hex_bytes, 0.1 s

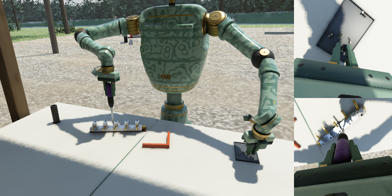R -215 397 1142, 0 100 -1, -90 0 43, 32. L 433 587 838, -3 94 34, 100 0 9, 14. Base. Camera 618, -1 35 94, 100 4 0

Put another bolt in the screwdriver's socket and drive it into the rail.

7FD7F7812800800800FFF7F18038178038017F8E37800800800
